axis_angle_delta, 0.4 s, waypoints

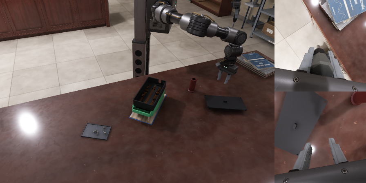R 536 -473 147, -3 0 -100, -82 57 3, 40. L 618 181 332, 23 -4 -97, -14 -99 0, 29. Base. Camera 302 -1624 922, -21 74 -64, 96 27 0

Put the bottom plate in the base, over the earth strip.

right position: 2.4 -5.1 -1.3; rotation: -0.04 0.01 -1.00 29.3
left position: 0.0 0.0 0.1; gripper: 0.0
base: 0.0 0.0 0.0
